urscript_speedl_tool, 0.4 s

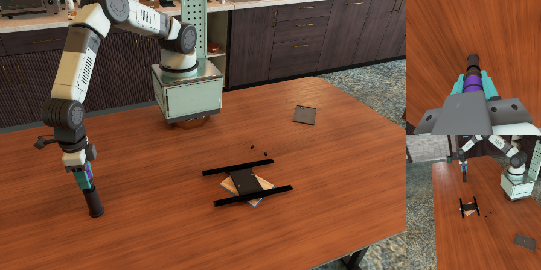R -342 600 600, 0 100 0, 18 1 -98, 37. Camera 1505, 0 59 80, 100 1 0

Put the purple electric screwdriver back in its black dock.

speedl(in_tool([0.000, 0.000, 0.000, 0.00, 0.00, 0.00]), a=5)
rq_move(104)
